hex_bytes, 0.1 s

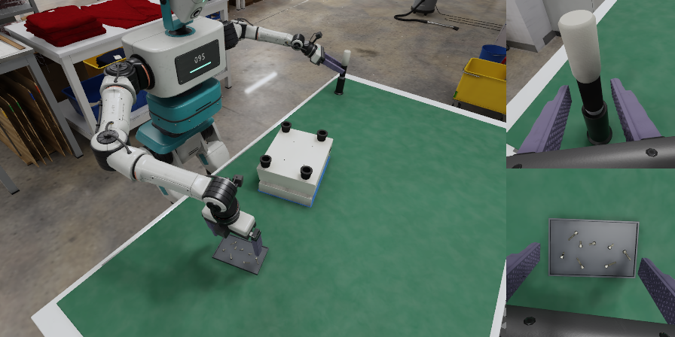R -46 762 507, 10 98 19, 88 0 -48, 128. L 446 704 1490, 88 46 -13, -15 0 -99, 52. Base. Camera 840, 0 68 73, 100 0 0

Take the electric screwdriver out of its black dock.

8008008008008008000007FB80484A800800800978800800800
